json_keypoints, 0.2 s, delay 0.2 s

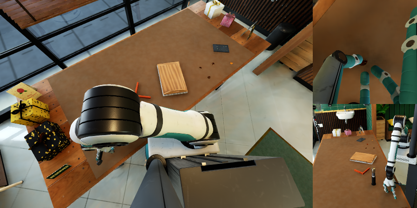R 67 476 34, 0 0 -100, 88 47 0, 25, tips 0 -21 147, 106 -34 135, 12 16 147, -12 16 147, -107 -34 135. Base. Camera -3 184 836, 38 -4 -92, -10 -100 0
{"arm": {"points": [67.0, 476.5, 154.0, 47.3, 465.2, 34.1, 86.8, 486.5, 34.0], "thumb": [0.0, -20.8, 146.6], "index": [106.5, -34.2, 134.9], "middle": [12.0, 16.2, 146.5], "ring": [-12.0, 16.5, 146.7], "little": [-106.5, -34.2, 134.9]}, "base": [0.0, 0.0, 0.000]}

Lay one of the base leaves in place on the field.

{"arm": {"points": [66.9, 473.8, 151.5, 44.6, 468.3, 31.5, 89.1, 477.2, 31.4], "index": [110.3, -36.1, 131.0], "middle": [12.1, 16.6, 146.7], "ring": [-12.1, 16.8, 146.9], "little": [-110.3, -36.0, 131.0]}}
